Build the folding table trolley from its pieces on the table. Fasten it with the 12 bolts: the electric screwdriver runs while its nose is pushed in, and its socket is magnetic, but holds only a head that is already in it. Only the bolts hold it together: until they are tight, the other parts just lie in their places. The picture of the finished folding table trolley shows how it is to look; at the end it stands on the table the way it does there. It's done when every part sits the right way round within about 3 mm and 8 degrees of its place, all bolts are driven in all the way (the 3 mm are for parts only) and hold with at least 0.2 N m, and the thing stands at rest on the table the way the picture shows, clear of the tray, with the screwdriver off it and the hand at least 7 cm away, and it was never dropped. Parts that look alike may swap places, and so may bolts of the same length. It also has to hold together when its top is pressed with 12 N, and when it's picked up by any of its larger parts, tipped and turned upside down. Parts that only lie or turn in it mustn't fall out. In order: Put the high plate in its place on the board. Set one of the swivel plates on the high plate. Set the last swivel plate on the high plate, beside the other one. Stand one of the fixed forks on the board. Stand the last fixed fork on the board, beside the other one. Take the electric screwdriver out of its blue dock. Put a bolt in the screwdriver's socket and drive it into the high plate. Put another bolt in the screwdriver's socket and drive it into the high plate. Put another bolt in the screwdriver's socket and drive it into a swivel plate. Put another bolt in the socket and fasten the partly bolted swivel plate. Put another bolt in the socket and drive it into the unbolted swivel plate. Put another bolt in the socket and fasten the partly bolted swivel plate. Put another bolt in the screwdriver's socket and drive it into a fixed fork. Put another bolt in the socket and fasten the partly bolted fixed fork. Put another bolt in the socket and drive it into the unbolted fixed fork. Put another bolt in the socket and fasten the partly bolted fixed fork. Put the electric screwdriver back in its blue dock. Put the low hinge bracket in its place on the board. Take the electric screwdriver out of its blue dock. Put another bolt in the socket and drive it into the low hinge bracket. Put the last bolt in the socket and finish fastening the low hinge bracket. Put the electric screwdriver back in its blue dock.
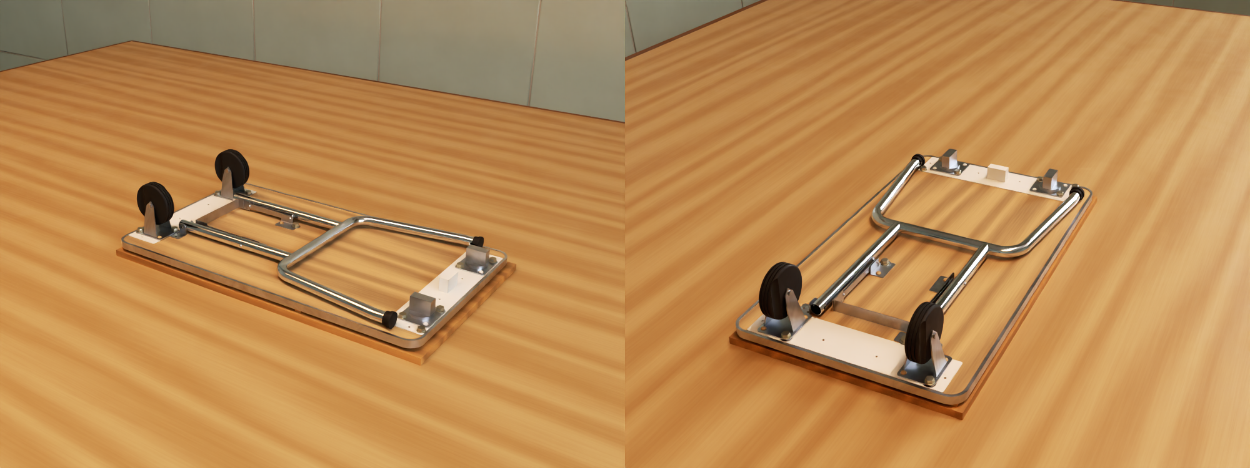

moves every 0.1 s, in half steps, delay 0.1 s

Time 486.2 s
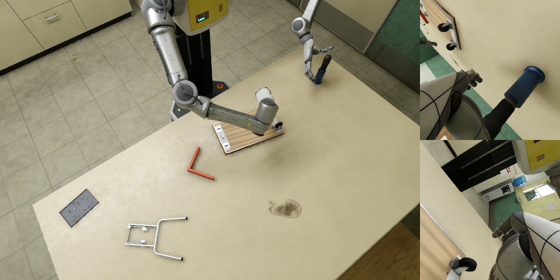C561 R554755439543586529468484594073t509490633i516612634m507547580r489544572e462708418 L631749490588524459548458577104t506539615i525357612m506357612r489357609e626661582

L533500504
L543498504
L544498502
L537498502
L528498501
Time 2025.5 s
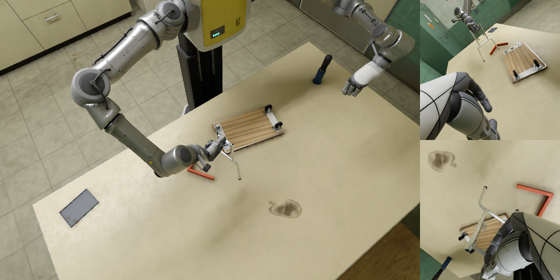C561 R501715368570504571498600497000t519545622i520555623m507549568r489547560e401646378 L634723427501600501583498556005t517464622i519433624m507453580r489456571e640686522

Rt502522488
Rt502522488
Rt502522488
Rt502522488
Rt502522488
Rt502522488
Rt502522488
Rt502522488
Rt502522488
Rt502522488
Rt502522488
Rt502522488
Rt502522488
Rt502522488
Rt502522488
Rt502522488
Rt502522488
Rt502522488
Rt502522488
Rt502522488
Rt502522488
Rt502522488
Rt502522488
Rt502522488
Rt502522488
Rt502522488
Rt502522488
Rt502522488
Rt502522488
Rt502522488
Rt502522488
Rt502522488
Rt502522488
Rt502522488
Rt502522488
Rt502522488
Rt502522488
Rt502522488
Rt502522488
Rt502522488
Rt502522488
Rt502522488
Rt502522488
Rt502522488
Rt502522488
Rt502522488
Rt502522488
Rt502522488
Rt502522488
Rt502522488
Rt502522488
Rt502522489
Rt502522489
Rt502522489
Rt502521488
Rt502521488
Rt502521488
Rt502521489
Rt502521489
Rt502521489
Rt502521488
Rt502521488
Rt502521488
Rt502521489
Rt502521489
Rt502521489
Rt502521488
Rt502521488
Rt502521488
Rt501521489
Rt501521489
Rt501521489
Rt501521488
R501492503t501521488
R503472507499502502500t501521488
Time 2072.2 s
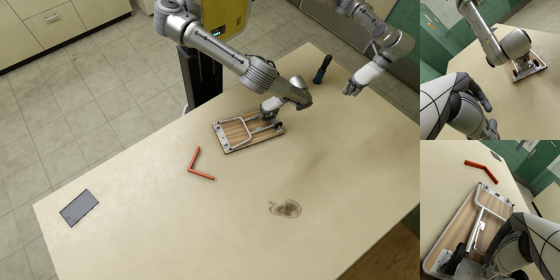C561 R557775428504600501402504482000t519544622i520557623m507548570r489545563e529667404 L635723427501600501583499556005t517464622i519433624m507453580r489456571e640685522

R497502501t498504498
R497502501t498504498
R497502501t499503499i501497499
Rt499501500i500499500
Rt500499500i500501500
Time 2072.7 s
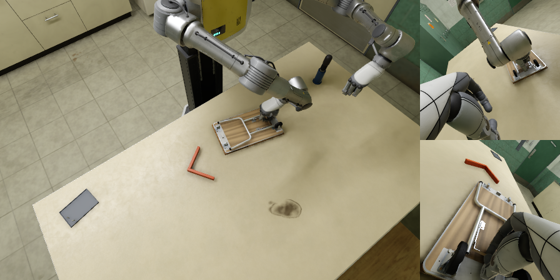C561 R557776428504600501402504482000t519544622i520557623m507548570r489545563e529668404 L635723427501600501583499556005t517464622i519433624m507453580r489456571e640685522

hold
Rt500499500i500501500
Rt500499500i500501500
Rt500498500i500502500
hold
Rt500498500m500500502r500499502
Rm500499505r500499505
Rm500499506r500499506
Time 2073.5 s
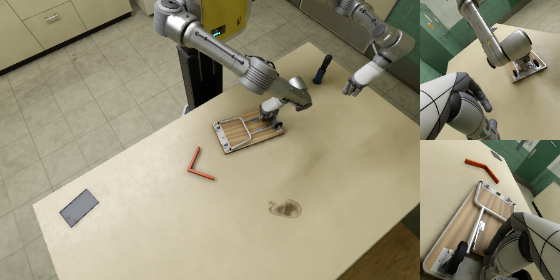C561 R557776428504600501402504482000t518541623i520560623m507548571r489545563e529668404 L635723427501600501583499556005t517464622i519433624m507453580r489456571e640685522

Ri499501501m500500506r500499505
Rm500500505r500499504
Rm500500502r500500502
Rm500500502
hold
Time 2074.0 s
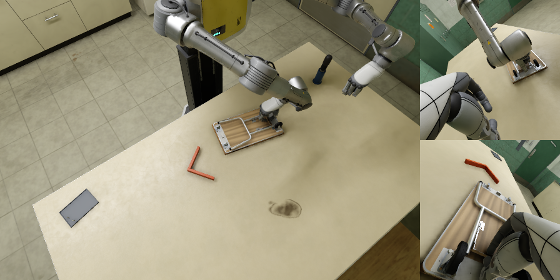C561 R557776428504600501402504482000t518540623i519562624m507547580r489544571e529668404 L635723427501600501583499556005t517464622i519433624m507453580r489456571e640685522

hold
Rr500500501
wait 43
Rt500497500i500503500
R497496501
R497492501
R497488501
R497484501
R498478499
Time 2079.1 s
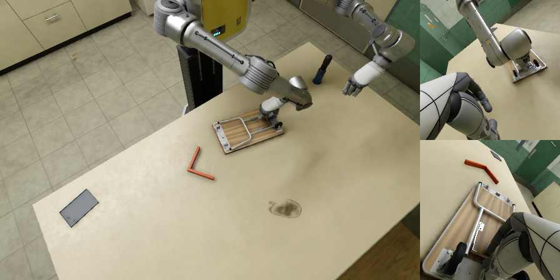C561 R557775428504600501402504482003t517537623i519564624m507547580r489544572e529667404 L635723427501600501583499556005t517464622i519433624m507453580r489456571e640685522

R498474499
R497472501
R498478503
hold
R498496499
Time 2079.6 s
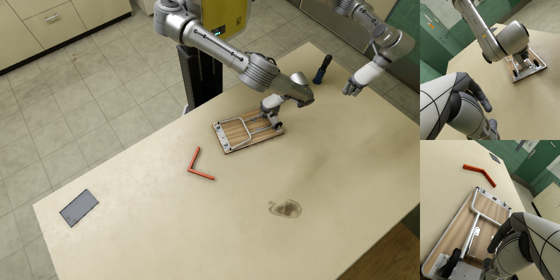C561 R557769428505600501402505481003t517537623i519564624m507547580r489544572e529662402 L635723427501600501583499556005t517464622i519433624m507453580r489456571e640685522

hold
hold
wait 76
Lt500502501i499496501m500500501
Lt497515509i499478504m499497510r500500506
Lt493538511i501453501m498472534r498491528
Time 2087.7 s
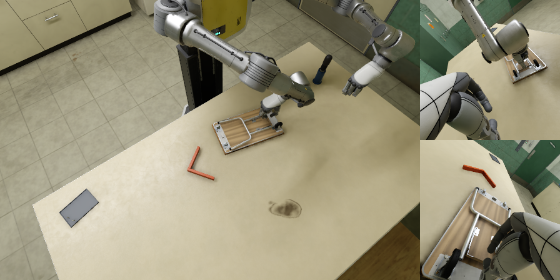C561 R557769428504600501402504482003t517537623i519564624m507547580r489544572e529662402 L635723427501600501583499556006t517465623i518433624m507453580r489456571e640685522

Lt491557501i504442492m499430539r497452548
Lt492558485i506454488m501416521r497416536
Lt495539481i506473489r497414508
Li504485491m501473492r503446488
Lt498517488m500487493r503480489
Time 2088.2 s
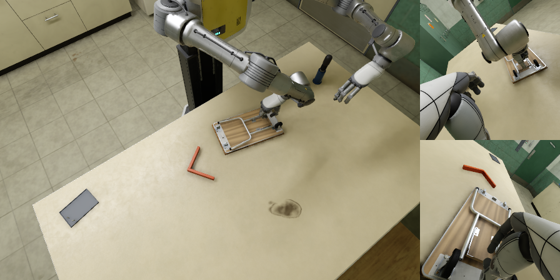C561 R557769428504600501402504482003t517537623i519564624m507547580r489544572e529662402 L635723427501600501583499556104t507522626i523365617m506370619r485379620e640685522

Lr504493495
Li500499499
hold
hold
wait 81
R496484500500502500500 L499502513502496497500
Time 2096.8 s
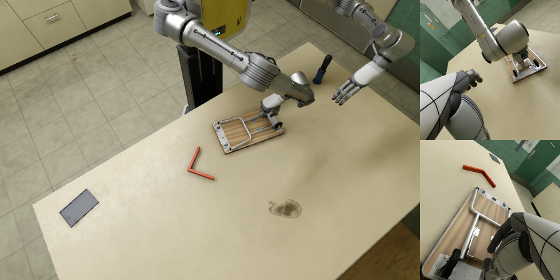C561 R557769428504600501402504482003t517537623i519564624m507547580r489544572e529662402 L635723427501600501583499556104t506539615i525357612m506357612r489357608e640685522

R492462497500506500500 L501510532503492492500
R484450488500522500500 L511518545507480481500
R475450477500544500500 L523524553512466470500
R464454463502560501500 L533524557516460460500
R456460453502568501500 L534522558515458455500
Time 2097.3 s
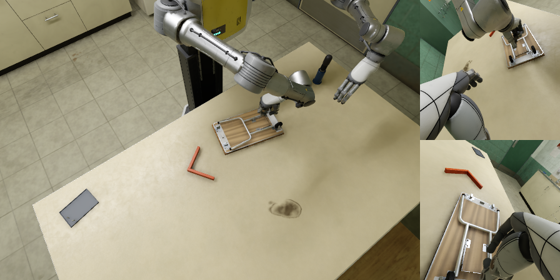C561 R553758425505600499400505505003t517537623i519564624m507547580r489544572e524655396 L640728438518598510568481570104t506539615i525357612m506357612r489357608e640684532

R451464447503570499500 L535518560510458452500
R449466446503570499500 L535512565507460448500
R445468446503570502500 L533506566502464444500
R441470443503570502500 L531502567500468441500
R442470442502568501500 L523498564497474438500
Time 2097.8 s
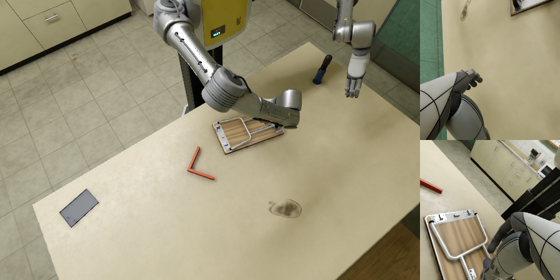C561 R540749411503600498424504565003t517537623i519564624m507547580r489544572e499650376 L652731455553580529521454586104t506539615i525357612m506357612r489357608e639681547

R442470439502568501500 L517494563493482436500
R441472436503568499500 L509492560489492436500
R439472432503568499500 L500490559485502434500
R436474433502568501500 L484492554486516436500
R437474431502568501500e383480494 L470500550486528441500
